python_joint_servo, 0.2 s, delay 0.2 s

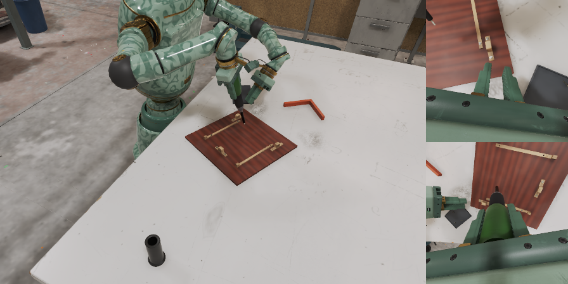R joints 115 63 -86 111 135 -101 81, 506 -258 230, 14 26 -95, 1 -96 -27, 36. L joints 83 14 -77 77 129 -89 121, 495 -61 69, -33 -53 -78, -66 72 -22, 20. Torso joints 216. Base. Camera 815 -1074 792, -32 66 -68, 90 44 0
right.servo_j([2.006, 1.100, -1.499, 1.935, 2.356, -1.765, 1.413])
right.gripper.move(0.036)
left.servo_j([1.444, 0.238, -1.340, 1.341, 2.255, -1.548, 2.107])
left.gripper.move(0.020)
torso.move(0.216)
base.move(0.000, 0.000, 0.000)

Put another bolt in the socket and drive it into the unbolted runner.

right.servo_j([2.040, 0.964, -1.574, 1.568, 2.430, -2.031, 1.310])
right.gripper.move(0.001)
left.servo_j([1.570, 0.420, -1.496, 1.800, 2.041, -1.741, 2.065])
